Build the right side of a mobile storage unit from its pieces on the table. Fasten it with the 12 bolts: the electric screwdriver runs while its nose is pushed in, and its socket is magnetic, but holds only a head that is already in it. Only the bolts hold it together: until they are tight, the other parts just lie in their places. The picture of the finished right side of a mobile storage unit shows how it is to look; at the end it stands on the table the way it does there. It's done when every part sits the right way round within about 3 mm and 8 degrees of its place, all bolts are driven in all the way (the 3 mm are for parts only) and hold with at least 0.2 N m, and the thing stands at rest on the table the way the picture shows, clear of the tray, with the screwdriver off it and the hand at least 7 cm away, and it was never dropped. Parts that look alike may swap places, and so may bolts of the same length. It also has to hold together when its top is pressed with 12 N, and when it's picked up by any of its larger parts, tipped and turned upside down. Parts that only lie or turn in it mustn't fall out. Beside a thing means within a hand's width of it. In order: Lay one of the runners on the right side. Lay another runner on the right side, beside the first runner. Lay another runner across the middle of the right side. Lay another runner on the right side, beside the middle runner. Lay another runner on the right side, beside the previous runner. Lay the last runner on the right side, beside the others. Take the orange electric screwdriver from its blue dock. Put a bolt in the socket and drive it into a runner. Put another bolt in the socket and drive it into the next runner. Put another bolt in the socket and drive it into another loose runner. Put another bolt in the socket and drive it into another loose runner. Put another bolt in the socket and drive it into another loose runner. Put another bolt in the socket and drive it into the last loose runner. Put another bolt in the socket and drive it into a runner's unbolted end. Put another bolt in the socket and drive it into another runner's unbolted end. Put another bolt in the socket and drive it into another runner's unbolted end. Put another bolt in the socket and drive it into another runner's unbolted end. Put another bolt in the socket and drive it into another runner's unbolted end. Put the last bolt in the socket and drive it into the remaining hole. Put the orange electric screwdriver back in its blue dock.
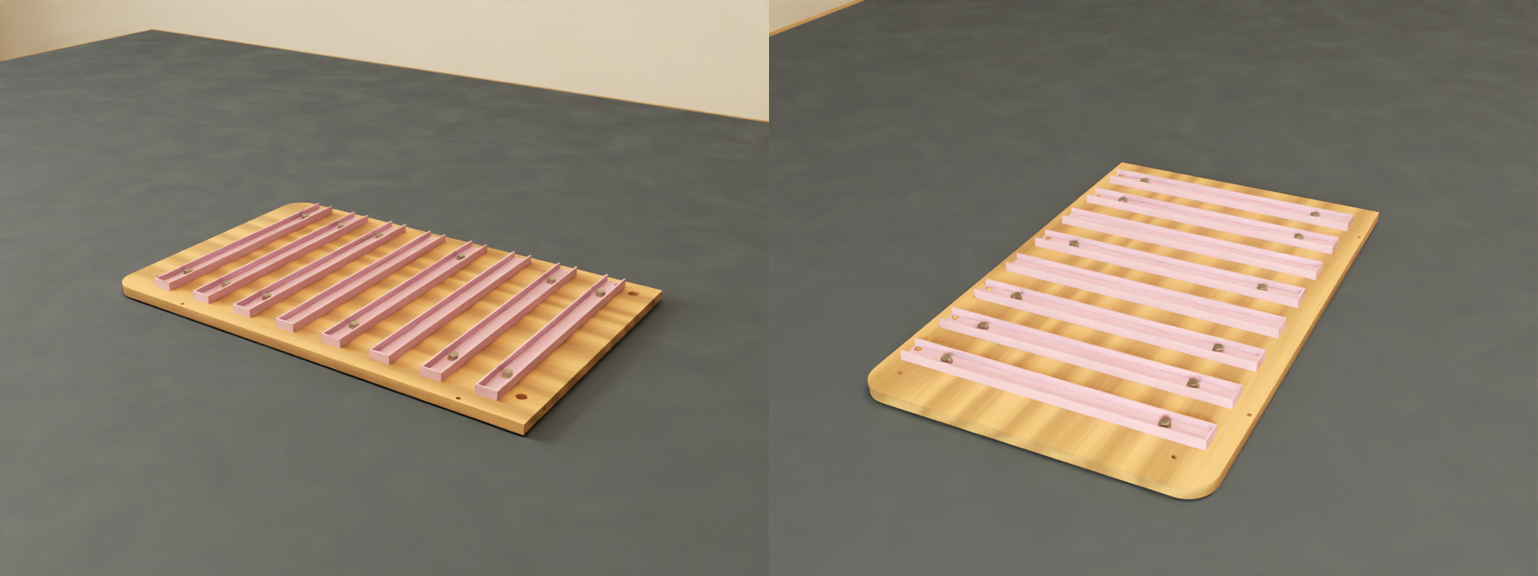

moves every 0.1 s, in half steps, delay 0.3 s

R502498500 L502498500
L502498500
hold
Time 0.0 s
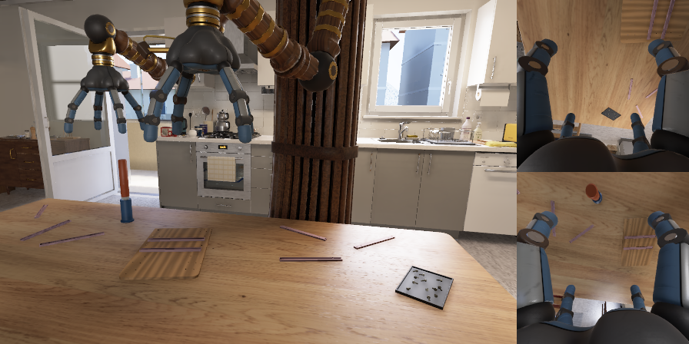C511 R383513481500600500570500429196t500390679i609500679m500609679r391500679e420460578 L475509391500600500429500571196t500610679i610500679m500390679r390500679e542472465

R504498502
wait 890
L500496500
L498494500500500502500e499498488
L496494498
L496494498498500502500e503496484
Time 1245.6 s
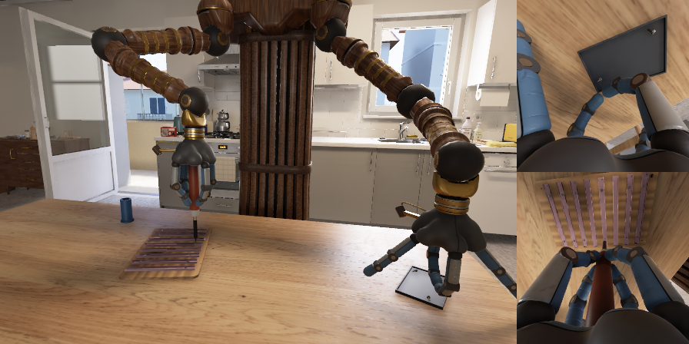C511 R453564458498600496573505568022t500480679i521498678m502521677r480502677e376446510 L599594394499600500527500596004t500512663i644500659m500488663r354500658e625491491

Rt501527482
Rt501527482
Rt501527482
Rt501527482
Rt501527482
Rt501527482i457503466
Rt501527482
Rt501527482
Rt501527482
Rt501527482
Rt501527482
Rt501527482
Rt501527482
Rt501527482
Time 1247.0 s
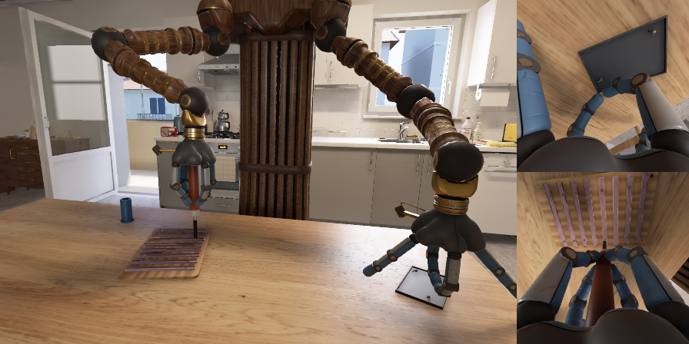C511 R453564458498600496573505568022t500480679i521498678m502521677r480502677e376446510 L599594394499600500527500596004t500512663i644500659m500488663r354500658e625491491

Rt501527482m499460469
Rt501527482
Rt501527482
Rt501527482
Rt501527482
Rt501527482
Rt501527482
Rt501527482
Rt501527482
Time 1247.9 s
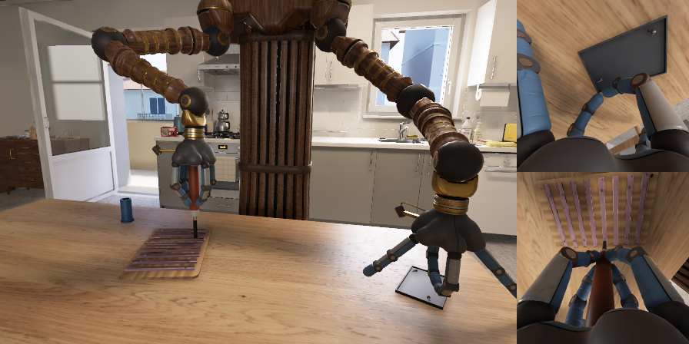C511 R453564458498600496573505568022t500480679i521498678m502521677r480503677e376446510 L599594394499600500527500596004t500512663i644500659m500488663r354500658e625491491

Rt501527482
Rt501527482
R498500504t501527482 L498502504
R496506504t501527482 L493508507
R496508504t501527482 L489516513
R496510504t501527482 L486522517e486506495
R496508504t501527482 L488522517
R498504504t501527482 L495516512
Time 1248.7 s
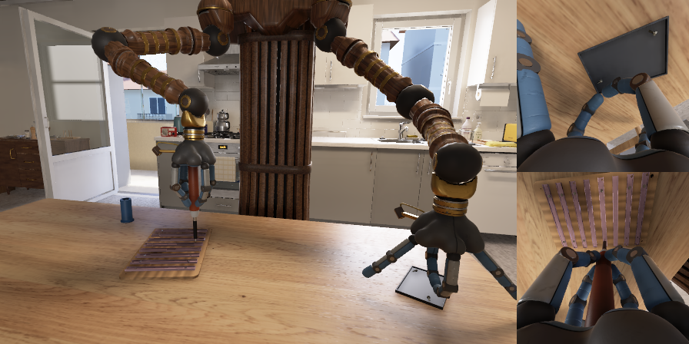C511 R453566458498600496573505568022t500480679i521498678m502521677r480503677e376447511 L598596395499600500527500596004t500512663i644500659m500488663r354500658e624492492

R498500502t501527482 L499510514
Rt501527482 L503502516
R498498502t501527482 L504498520
R498498502t501527482 L506498523m500499500
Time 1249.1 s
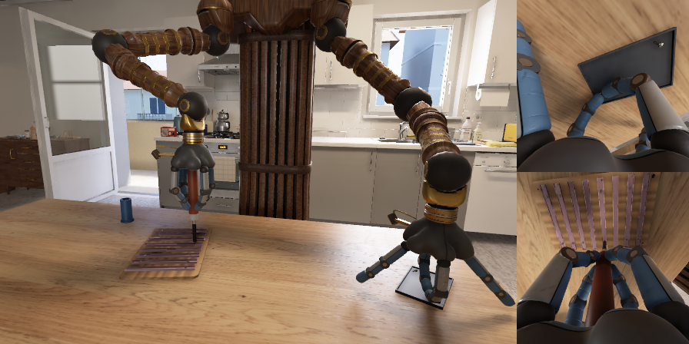C511 R452568458498600496573505568022t500480679i521498678m502521677r480503677e376448511 L597601398499600500527500596004t500512663i644500659m500488663r354500658e624494493

Rt501527482 L504498520
R500498500t501527482 L504498518
R502498502t501527482 L504496518
R502496504t501527483 L504494518
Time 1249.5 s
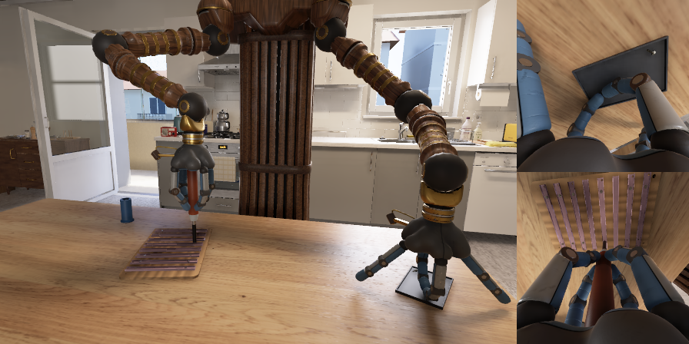C511 R452568458498600496573505568022t500480679i521498678m502521677r480503677e376448511 L598601402499600500527500596004t500512663i644500659m500488663r354500658e627495497

R499496506t501527482 L505484512
R497496506t501527482 L506470503
R495496506t501527482 L513462491e508478483
R494498503t501527482 L524460482
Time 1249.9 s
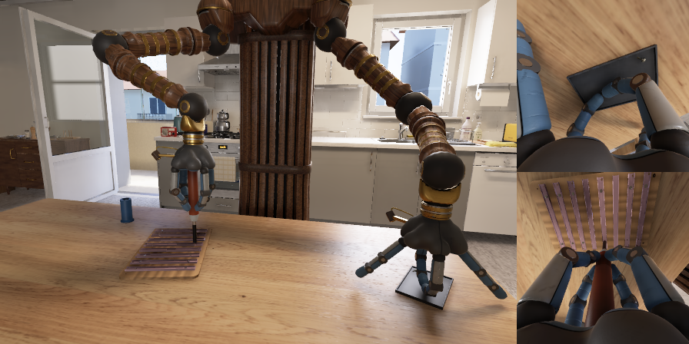C511 R453568458497600496573505568022t500480679i521498678m503521677r480503677e376449511 L599600405499600500527500596005t500512663i644500659m500488663r354500658e629496501

Rt501527483 L526466482
R496498498t501527483 L517476489
R500498498t501527483 L508486497
R502498500t501527483
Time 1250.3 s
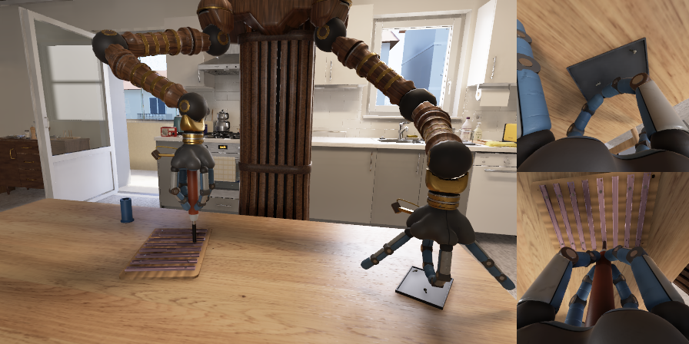C511 R452568458498600495573505568022t500480679i521498678m502521677r480503677e376449511 L603592401499600500527500596005t500512663i644500659m500488663r354500658e632492499

R502496502t501527483m498460469
R504496504t501527483 L500496502
Rt501527483
R498498504t501527482
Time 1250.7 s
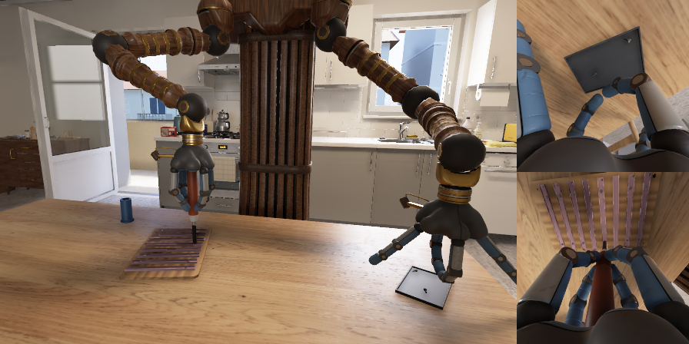C511 R452568458498600496573504568022t500480679i521498678m503521677r480503677e376449511 L605590401499600500527500596005t500512663i644500659m500488663r354500658e633491498

R496498504t501527482
R496500504t501527483
Rt501527483
Rt501527483r537498472
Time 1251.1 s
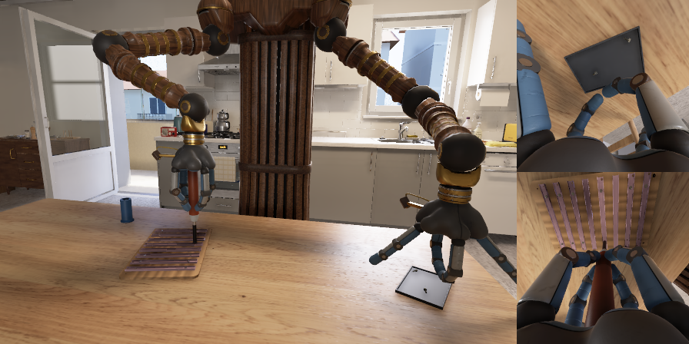C511 R452568458497600496573505568022t500480679i521498678m502521677r480503677e376449511 L605590401499600500527500596005t500512663i644500659m500488663r354500658e633491498

Rt501527483
Rt501527483
Rt501527482
Rt501527482
Rt501527483
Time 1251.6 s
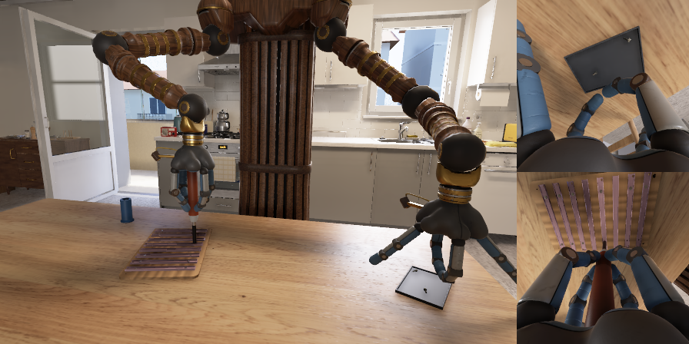C511 R452569458498600496573505568022t500480679i521498678m502521677r480502677e376449511 L605590401499600500527500596005t500512663i644500659m500488663r354500658e633491498

Rt501527483
Rt501527483
Rt501527483
Rt502527483
Rt502527483
Rt502527483
Rt502527483
Rt502527483
Rt502527483
Rt502527483
Rt502527483
Rt502527483
Rt502527483
Rt502527483
Rt502527483
Rt502527483
Rt502527483
Rt502527483
Rt502527483
Rt502527483
Rt502527483
Rt502527483
R500500502t502527483 L498498504500504500500
R500504502t502527483 L498498502500508500500
R500506502t502527483 L496498502500516500500
R498510504t502527483 L494500501500526500500
R498512504t502527483r537498473 L494500501500532500500
R498512504t502527483 L494500501500534500500
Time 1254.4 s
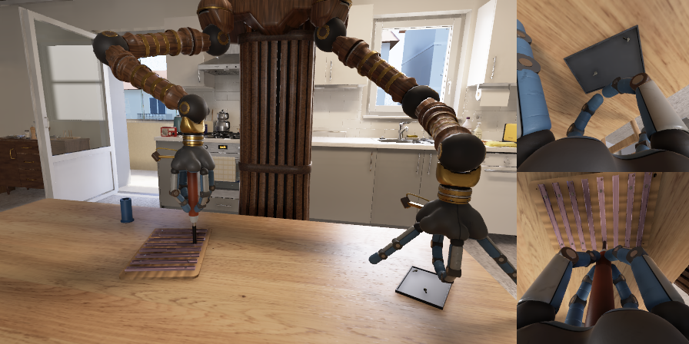C511 R452569458498600496573505568021t500480679i521498678m502521677r480503677e377450511 L604591401499600500537500593005t500512663i644500659m500488663r354500658e633491498

R500512504t502527483 L492500501500534500500
R499514506t502527483 L492500501500534500500e497488484
R499516506t502527483m498460470 L494500499500534500500
R497518506t500530479i459502469m498462472 L494498499500536500500
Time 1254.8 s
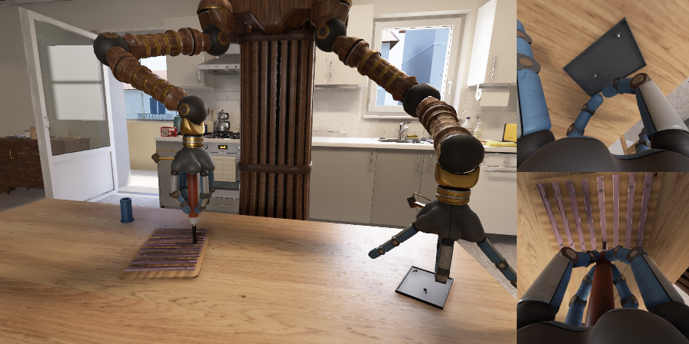C511 R452570458498600496573505568021t500480679i521498678m502521677r480503677e377450511 L603591401499600500557500582005t500512663i644500659m500488663r354500658e632490496

R497520506 L492500501500536500500
R497522506t500530480i459502470 L492500501500534500500
R497524506 L494500501500534500500
R497526508r537497473 L494500499498534500500
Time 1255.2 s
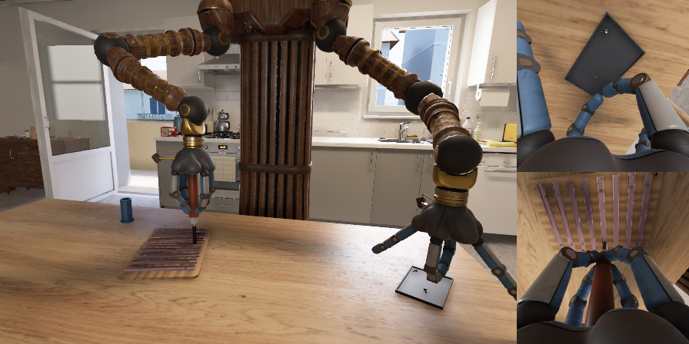C511 R452570458498600495573505568021t500480678i521498678m503521677r480503677e377451511 L602592400499600501580500561005t500512663i644500659m500488663r354500658e633487495

R499528508 L494502499498534500500e497490488
R499530508502500500500 L494502501500534498500
R499532508 L494500499500534498500
R497534508 L492502499500534500500
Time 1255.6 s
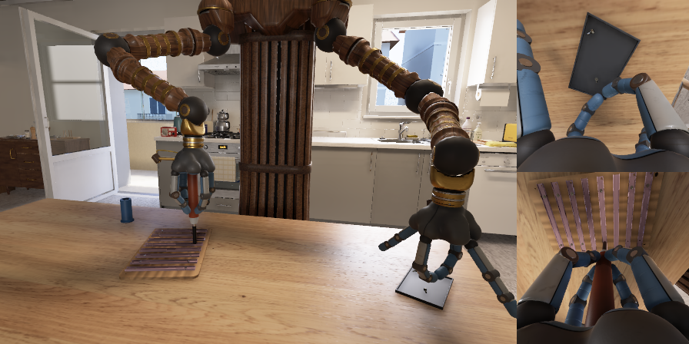C511 R453571458497600495573505568021t500480678i521497678m503521677r480503676e377451511 L601592400500600500593500537005t500512663i644500659m500488663r354500658e633486493

R497536508 L492502499500534500500
R497538508 L492502499500536500500
R497542510 L492500499500536500500
R497544510 L492500501500534500500
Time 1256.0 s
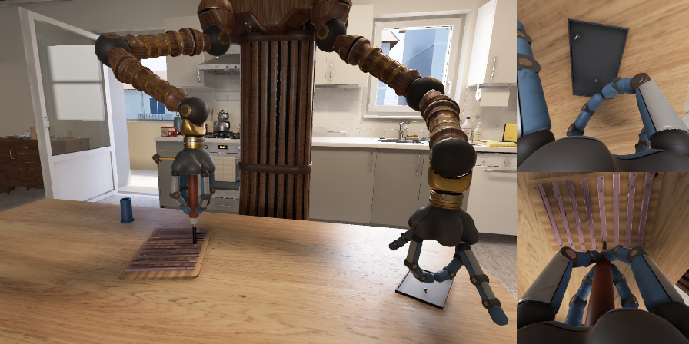C511 R453571458497600495573505568021t500480678i521497678m503521677r480503676e377451511 L600593400500600500599500510005t500512663i644500659m500488663r354500658e632485492

R497544510 L494500499500532500500e499490490
R497546510 L494500497500530500500
R495548512e510524501 L496500498500522500500
L494500501500514500500
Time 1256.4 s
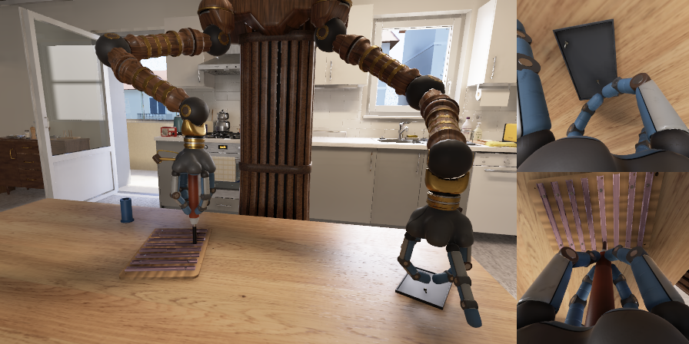C511 R453571458497600495573506568021t500480678i521497678m503521676r481503676e377451511 L599594400500600500599500484005t500512663i644500659m500488663r354500658e632483490

hold
Rm497462473 L496498500500502500500
R495548510 L498498500
hold
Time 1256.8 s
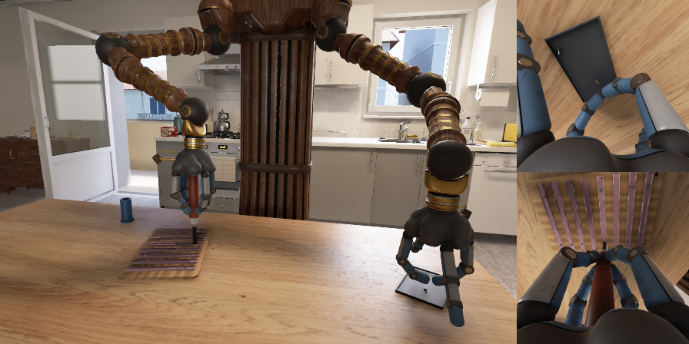C511 R453571458497600495573506568021t500480678i521497678m503521676r480503676e377451511 L598594400500600500597500475005t500512663i644500659m500488663r354500658e631482489

R497548510
L498498500
hold
R497548510
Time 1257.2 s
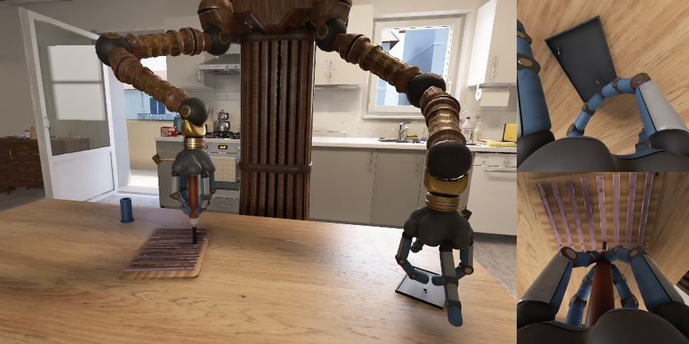C511 R453571458497600495573506568021t500480678i521497678m503521676r480503676e377451511 L598594400500600500597500474005t500512663i644500659m500488663r354500658e631482489

hold
hold
hold
hold
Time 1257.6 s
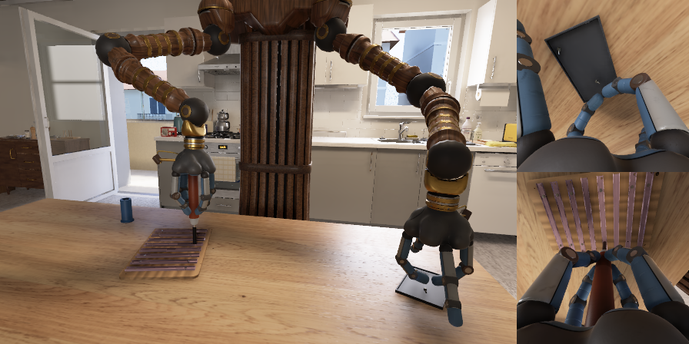C511 R453571458497600495573506569021t500480678i521496678m505521676r481504676e378451510 L598594400500600500597500474005t500512663i644500659m500488663r354500658e631482489

hold
hold
hold
hold
